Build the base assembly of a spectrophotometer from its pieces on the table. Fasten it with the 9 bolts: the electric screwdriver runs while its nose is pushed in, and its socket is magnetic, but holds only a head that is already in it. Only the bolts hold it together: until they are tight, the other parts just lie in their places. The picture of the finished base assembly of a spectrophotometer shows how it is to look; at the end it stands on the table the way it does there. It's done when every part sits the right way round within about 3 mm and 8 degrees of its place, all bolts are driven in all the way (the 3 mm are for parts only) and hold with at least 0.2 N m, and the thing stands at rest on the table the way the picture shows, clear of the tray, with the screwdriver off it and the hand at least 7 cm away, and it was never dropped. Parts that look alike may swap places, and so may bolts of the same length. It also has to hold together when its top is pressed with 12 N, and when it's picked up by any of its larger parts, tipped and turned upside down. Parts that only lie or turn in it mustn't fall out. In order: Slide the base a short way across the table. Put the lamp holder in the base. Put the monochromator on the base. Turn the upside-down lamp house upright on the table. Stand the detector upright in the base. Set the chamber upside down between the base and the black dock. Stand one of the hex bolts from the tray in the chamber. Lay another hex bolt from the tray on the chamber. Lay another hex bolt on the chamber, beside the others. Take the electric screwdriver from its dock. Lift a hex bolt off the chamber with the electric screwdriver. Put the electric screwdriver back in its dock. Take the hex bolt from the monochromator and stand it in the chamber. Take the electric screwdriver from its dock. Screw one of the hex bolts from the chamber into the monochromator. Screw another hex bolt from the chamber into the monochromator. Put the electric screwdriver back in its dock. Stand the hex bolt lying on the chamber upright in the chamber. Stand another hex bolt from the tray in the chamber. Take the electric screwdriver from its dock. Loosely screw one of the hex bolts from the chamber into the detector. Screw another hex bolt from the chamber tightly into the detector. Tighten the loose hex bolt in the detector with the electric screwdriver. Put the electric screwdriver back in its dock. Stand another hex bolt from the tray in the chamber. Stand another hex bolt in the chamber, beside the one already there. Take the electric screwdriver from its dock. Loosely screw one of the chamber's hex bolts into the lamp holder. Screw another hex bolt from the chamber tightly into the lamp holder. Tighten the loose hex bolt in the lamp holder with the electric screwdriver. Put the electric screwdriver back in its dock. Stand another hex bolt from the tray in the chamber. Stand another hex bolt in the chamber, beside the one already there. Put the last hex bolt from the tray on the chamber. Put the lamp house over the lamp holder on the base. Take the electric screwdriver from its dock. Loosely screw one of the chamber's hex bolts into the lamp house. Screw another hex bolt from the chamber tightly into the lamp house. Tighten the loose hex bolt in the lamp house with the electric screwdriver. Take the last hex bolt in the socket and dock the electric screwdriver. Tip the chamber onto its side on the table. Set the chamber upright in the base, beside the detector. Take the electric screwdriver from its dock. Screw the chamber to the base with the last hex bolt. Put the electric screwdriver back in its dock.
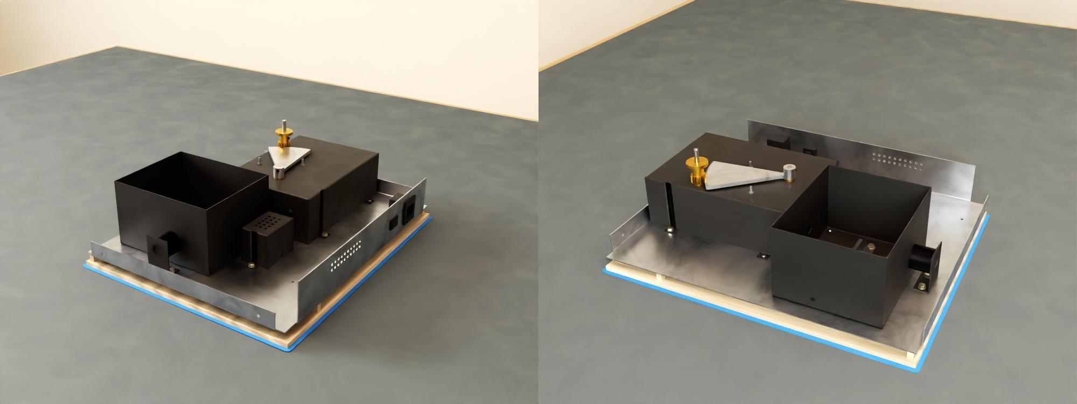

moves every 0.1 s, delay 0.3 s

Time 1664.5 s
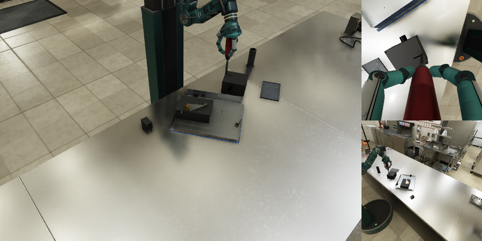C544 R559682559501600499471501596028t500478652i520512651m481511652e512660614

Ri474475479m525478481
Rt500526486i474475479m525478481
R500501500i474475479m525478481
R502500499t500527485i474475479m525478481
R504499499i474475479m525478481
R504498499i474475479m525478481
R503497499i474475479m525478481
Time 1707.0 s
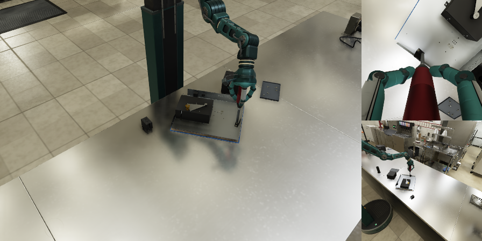C544 R564694482501600499513501599028t500478652i521512651m481511652e536630559

Ri475473479m523478482
Ri475473479m523478482
Ri475473479m523478482
Ri475473479m523478482
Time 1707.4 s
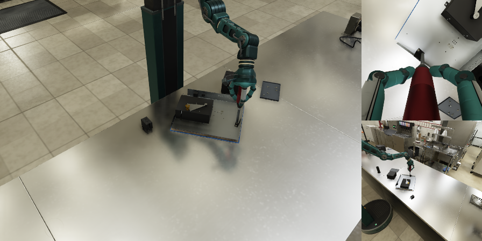C544 R564694482501600499513501599028t500478652i521512651m481511652e536630559

Ri475473479m523478482
Ri475473479m523478482
Ri475473479m523478482
Ri475473479m523478482
Ri475473479m523478482
Ri475473479m523478482
Ri475473479m523478482
Ri475473479m523478482
Ri475473479m523478482
Ri475473479m523478482
Ri475473479m523478482
Ri475473479m523478482
Ri475473479m523478482
Ri475473479m523478482
Ri475473479m523478482
Ri475473479m523478482
Ri475473479m523478482
Ri475473479m523478482
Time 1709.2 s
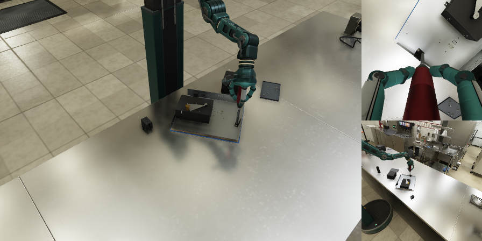C544 R564694482501600499513501599028t500478652i521512651m481511652e536630559

Ri475473479m523478482
Ri475473479m523478482
Ri475473479m523478482
Ri475473479m523478482
Rt501527485i475473480m523478483
Rt501527485i475473480m523478483
Rt501527484i475473479m523478482
Rt501527484i475473479m523478482
Ri475473479m523478482
Rt501527485i475473479m523478482
Rt501526486i475473480m523478483
Ri475473479m523478482
Rt501527485i475473479m523478482
Rt501527485i475473479m523478482
Rt501527485i475473479m523478482
Rt501526485i475473479m523478482
Rt501526485i475473479m523478482
Rt501527485i475473479m523478482
Rt501527485i475473479m523478482
Rt501527485i475473479m523478482
Rt501526485i475473479m523478482
Rt501526485i475473479m523478482
Rt501527485i475473479m523478482
Rt501527485i475473479m523478482
Rt501527485i475473479m523478482
Rt501526485i475473479m523478482
Rt501526485i475473479m523478482
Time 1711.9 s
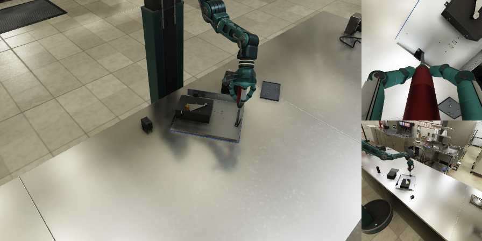C544 R564694482501600499513501599028t500478652i521512651m481511652e536630559

Rt501527485i475473479m523478482
Rt501527485i475473479m523478482
Rt501527485i475473479m523478482
Rt501526485i475473479m523478482
Rt501526485i475473479m523478482
Rt501527485i475473479m523478482
Rt501527485i475473479m523478482
Rt501527485i475473479m523478482
Rt501526485i475473479m523478482
Rt501526485i475473479m523478482
Rt501527485i475473479m523478482
Rt501527485i475473479m523478482
Rt501527485i475473479m523478482
Rt501526485i475473479m523478482
Rt501526485i475473479m523478482
Rt501527485i475473479m523478482
Rt501527485i475473479m523478482
Rt501527485i475473479m523478482
Rt501526485i475473479m523478482
Rt501526485i475473479m523478482
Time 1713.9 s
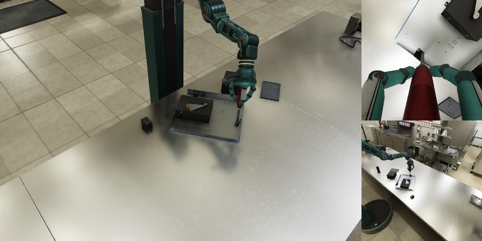C544 R564694482501600499513501599028t500478652i521512651m481511652e536630559

Rt501527485i475473479m523478482
Rt501527485i475473479m523478482
Rt501527485i475473479m523478482
Ri475473479m523478482
Ri475473479m523478482
R500500500i475473479m523478482
R500501500i475473479m523478482
R499500500i475473479m523478482
Ri475473479m523478482
Ri475473479m523478482
Ri475473479m523478482
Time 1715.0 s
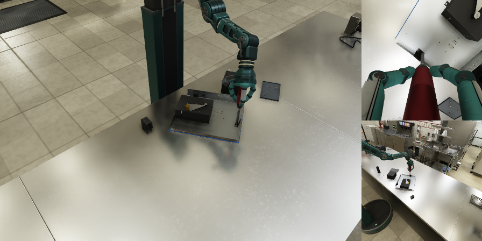C544 R563694481501600499513501599028t500478652i521512651m481511652e536630559

Ri475473479m523478482
Ri475473479m523478482
Ri475473479m523478482
Ri475473479m523478482
Ri475473479m523478482
R499499501i475473479m523478482
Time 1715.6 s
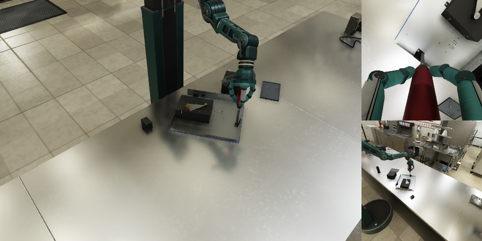C544 R563694481501600499513501599028t500478652i521512651m481511652e536630559

Ri475473479m523478482
Ri475473479m523478482
Ri475473479m523478482
Ri475473479m523478482
Ri475473479m523478482
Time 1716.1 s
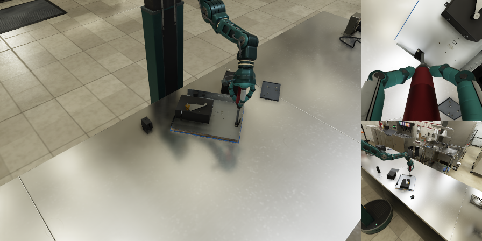C544 R563694482501600499513501599028t500478652i521512651m481511652e536631559

Ri475473479m523478482
Ri475473479m523478482
Ri475473479m523478482
R500499500i475473479m523478482
R500501500i475473479m523478482
R500501500i475473479m523478482
R500500500t501526485i475473479m523478482
R500500501500500501500i475473479m523478482
Rt501526485i475473479m523478482
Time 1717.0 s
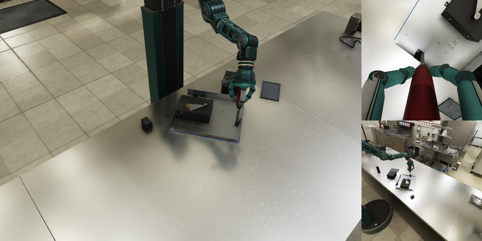C544 R563695482501600499513501599028t500479652i521512651m481511652e536630559

R500500500t501526485i475473479m523478482
Ri475473479m523478482
Rt501526485i475473479m523478482
Rt501526485i475473479m523478482
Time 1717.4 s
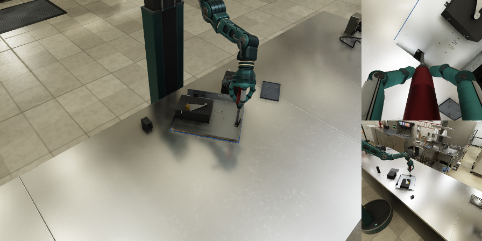C544 R563695482501600499513501599028t500478652i521512651m481511652e537630559

Ri475473479m523478482
Ri475473479m523478482
R500498500t501526485i475473479m523478482
R501497501i475473479m523478482
R501497500i475473479m523478482
Rt501527485i475473479m523478482
Rt501527485i475473479m523478482
Rt501526485i475473479m523478482
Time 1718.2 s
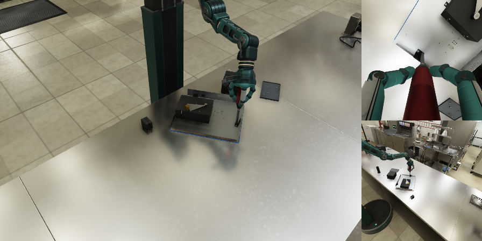C544 R563695482501600499513501599028t500478652i521512651m481511652e537630559

Ri475473479m523478482
Rt501526485i475473479m523478482
Rt501527485i475473479m523478482
Rt501527485i475473479m523478482
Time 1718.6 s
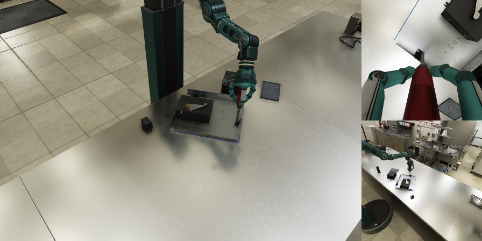C544 R563694482501600499513501599028t500478652i521512651m481511652e537630559

R501500501t501526485i475473479m523478482
R501501502t501526486i475473479m523478482
Ri475473479m523478482
R500500500t501526486i475473479m523478482
